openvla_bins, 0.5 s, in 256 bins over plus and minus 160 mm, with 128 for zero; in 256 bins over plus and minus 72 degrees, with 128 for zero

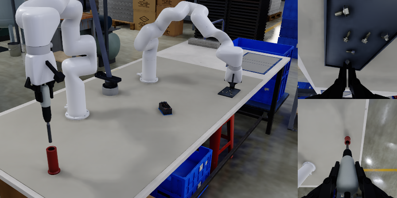R -369 -20 1120, -2 91 41, -58 33 -75, 36. L 537 -87 2046, 8 72 69, -95 -14 26, 3. Camera 788, 2 -91 -41

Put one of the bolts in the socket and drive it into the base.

128 128 128 128 128 128 0 128 126 127 128 128 128 1
